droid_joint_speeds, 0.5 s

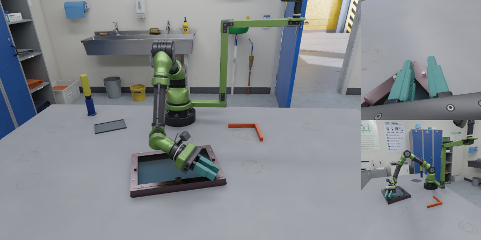R joints 0 49 -2 105 75 76 7, 475 183 49, 29 88 -37, 95 -31 0, 23. Camera 1145 189 581, -88 -14 -45, -14 99 -4

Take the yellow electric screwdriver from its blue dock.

[0.02, -0.09, -0.04, 0.02, -0.10, 0.01, 0.09, 0.36]
